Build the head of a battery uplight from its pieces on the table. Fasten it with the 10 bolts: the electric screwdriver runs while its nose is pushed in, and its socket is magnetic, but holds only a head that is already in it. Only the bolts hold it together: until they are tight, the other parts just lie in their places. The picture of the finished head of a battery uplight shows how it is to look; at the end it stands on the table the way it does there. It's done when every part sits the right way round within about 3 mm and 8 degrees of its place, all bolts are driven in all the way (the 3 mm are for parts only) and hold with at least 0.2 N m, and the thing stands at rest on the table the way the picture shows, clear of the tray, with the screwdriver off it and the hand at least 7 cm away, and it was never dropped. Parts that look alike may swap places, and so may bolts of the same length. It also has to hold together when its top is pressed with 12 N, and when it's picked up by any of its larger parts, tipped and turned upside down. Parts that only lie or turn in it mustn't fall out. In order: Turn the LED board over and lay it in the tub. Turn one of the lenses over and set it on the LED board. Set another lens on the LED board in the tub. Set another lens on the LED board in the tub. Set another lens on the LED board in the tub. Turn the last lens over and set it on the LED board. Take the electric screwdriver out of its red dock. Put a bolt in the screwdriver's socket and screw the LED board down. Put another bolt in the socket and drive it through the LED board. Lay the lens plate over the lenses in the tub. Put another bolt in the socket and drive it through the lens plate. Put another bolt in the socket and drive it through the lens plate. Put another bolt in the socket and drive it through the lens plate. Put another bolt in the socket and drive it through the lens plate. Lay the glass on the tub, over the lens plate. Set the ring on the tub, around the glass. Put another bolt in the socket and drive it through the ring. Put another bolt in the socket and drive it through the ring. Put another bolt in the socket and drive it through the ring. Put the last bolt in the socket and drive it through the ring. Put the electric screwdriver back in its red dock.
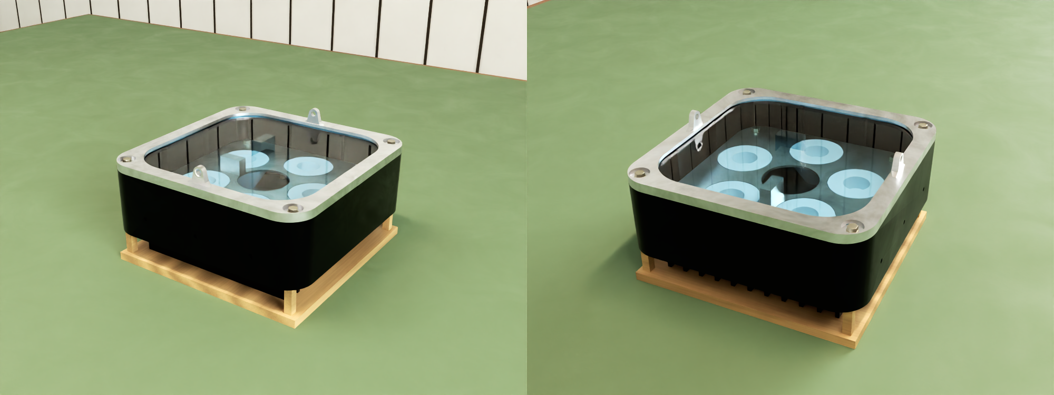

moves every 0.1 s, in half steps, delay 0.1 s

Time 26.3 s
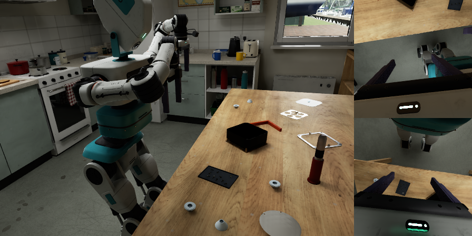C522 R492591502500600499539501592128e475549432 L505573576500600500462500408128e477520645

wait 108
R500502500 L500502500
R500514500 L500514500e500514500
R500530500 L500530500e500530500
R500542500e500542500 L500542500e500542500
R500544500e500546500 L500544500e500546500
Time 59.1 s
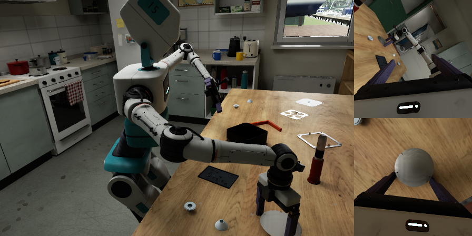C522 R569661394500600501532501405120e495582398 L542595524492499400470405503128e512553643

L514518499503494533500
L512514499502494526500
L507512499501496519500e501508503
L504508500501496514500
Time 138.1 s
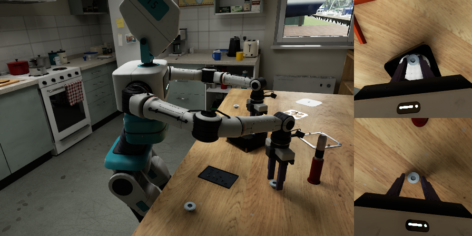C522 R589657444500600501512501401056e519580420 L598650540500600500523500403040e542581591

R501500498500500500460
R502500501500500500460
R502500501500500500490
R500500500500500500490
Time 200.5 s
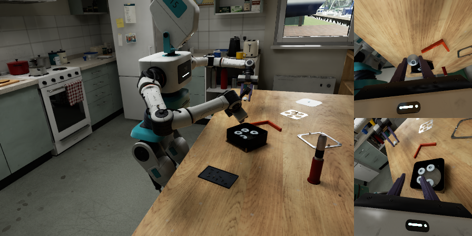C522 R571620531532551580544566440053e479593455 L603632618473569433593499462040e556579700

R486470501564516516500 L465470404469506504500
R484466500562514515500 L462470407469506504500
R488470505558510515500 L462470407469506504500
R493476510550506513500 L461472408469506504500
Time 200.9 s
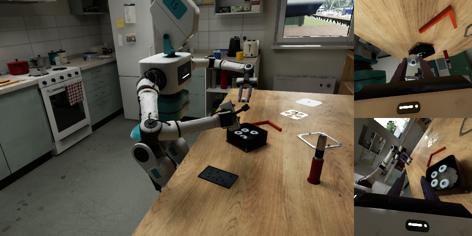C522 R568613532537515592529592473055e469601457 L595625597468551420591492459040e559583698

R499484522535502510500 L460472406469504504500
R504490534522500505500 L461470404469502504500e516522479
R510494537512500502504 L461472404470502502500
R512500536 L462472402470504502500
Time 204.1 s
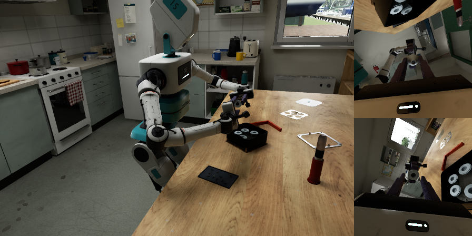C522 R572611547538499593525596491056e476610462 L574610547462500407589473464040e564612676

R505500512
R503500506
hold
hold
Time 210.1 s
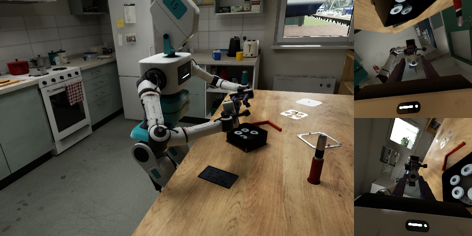C522 R573611548538500593524597491040e477610462 L574610547462500407589474464054e564612676

L503500504
L505500512e493506505
R498500499 L511500526
R497500496 L517500541e484504521
R499502490497500496500 L522500555503500499500
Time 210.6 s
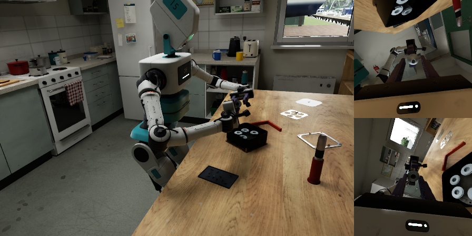C522 R573611548538500593524597490040e477610462 L576610551463500407589473464054e562613679

R500504487489500492500 L527506567508500498500
R504510484476498485500 L530510575517500493500
R509514484464496478500 L530514580529502488500
R514518483454492471500 L531516585541502483500
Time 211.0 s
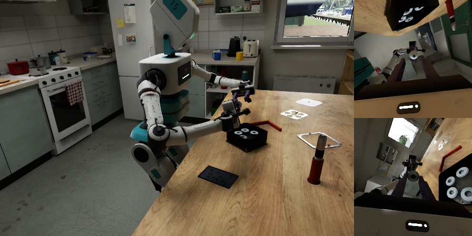C522 R573612545537508592533592479040e478606460 L582612567463510408589474462054e560604689

R517522484446488466500e532456488 L536520590550500479500
R521526486440484463500 L534522593553500478500
R523526483439480462500 L533522595554500477500
R521526482439474465500 L535522596555500478500
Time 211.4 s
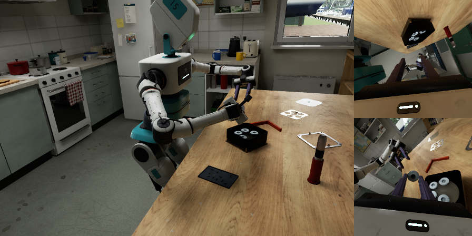C522 R578617541534537587558564450040e486598458 L590616587468548419585476452054e559589696

R522524480440470468500 L537520595555500478500
R522524480442466469500 L539518596555500478500
R522524480443462471500 L541518597555500478500e514472491
R519524481443458476500 L542516600555500478500
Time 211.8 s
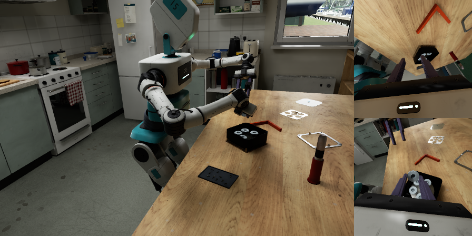C522 R583622537527565571582522448040e498590461 L598621609479582446581484444054e561582696

R519522481443456479500 L541518601555502478500
R520520479446452482500 L537518595554502479500
R521518477449448486500 L531512582546500482500
R520518479451446490500 L522508564535500485500
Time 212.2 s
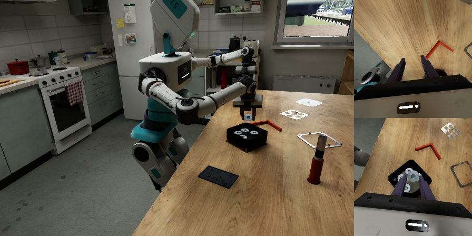C522 R588626533517587547597492479040e512581468 L607624631494598483580494440054e563579695

R518516480453446495500 L514506546525502491500
R516518479454444498500 L509504525516502495500
R515522481456444501500
R513528484463452505500
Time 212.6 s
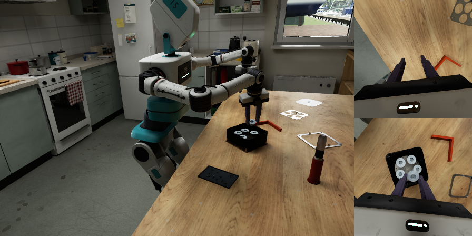C522 R592630529506598519596489525040e524574480 L610625640500600499579499439054e563579694

R509536487472462505500
R505544491482472504500
R502550496490486501500
R500548500496494500500
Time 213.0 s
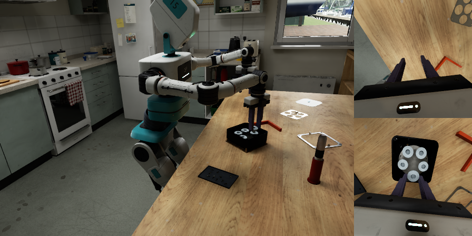C522 R594638527500600501587500550040e529575487 L610625639500600499579499439054e563579694

R500540500
R502528501
R499520502
R500510500
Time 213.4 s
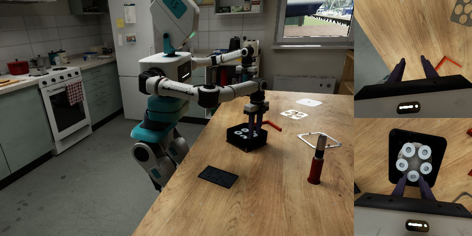C522 R594646527499600500586501552040e529579487 L610625639500600499579499439054e563579694

hold
R500500500
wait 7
R499502497
R499506497
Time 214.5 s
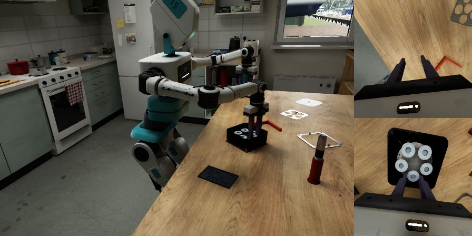C522 R594647527500600500586500551040e529579487 L610625639500600499579499439054e563579694

R498508499
R500510500
R500510500
R500510500
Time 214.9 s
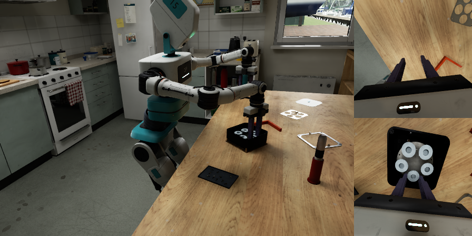C522 R593648527500600500586500551040e529579487 L610625639500600499579499439054e563579694

L500502500
R501510498
hold
hold
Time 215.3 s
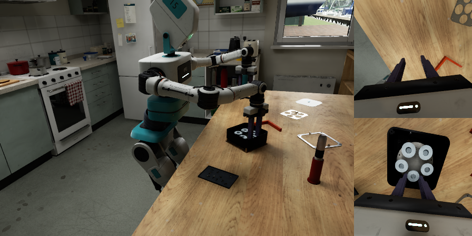C522 R593648527500600500586500551040e529580487 L609625640500600499579499439054e563579694

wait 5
R501506498
R501502498
R499498497
hold
hold
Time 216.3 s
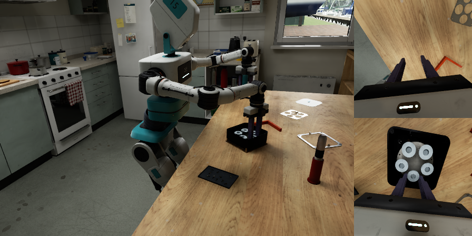C522 R593648527500600500586500551040e528579486 L610625639500600499579499439054e563579694

R500500500
R501502498500500500514
R501502498500500500505
hold
hold
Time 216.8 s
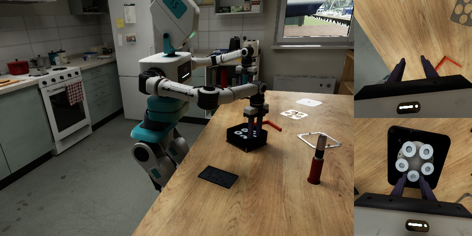C522 R593648526500600500586500551054e528579486 L610625639500600499579499439054e563579694

hold
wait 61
R500498500
R500494500
R500488500
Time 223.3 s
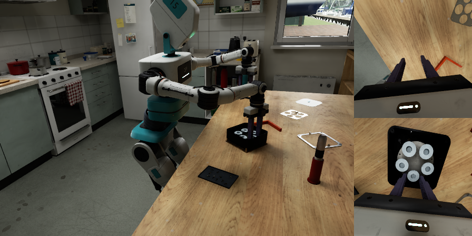C522 R593648526500600500586500551045e528579486 L610625639500600499579499439054e563579694

R500472500
R501458503
R501448503
R499446502
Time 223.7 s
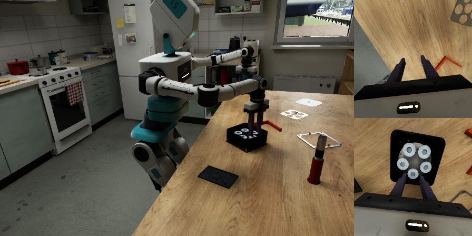C522 R593639527500600500586500551045e529575486 L610625639500600499579499439054e563579694

R500454500
R498468499
R498484499
hold
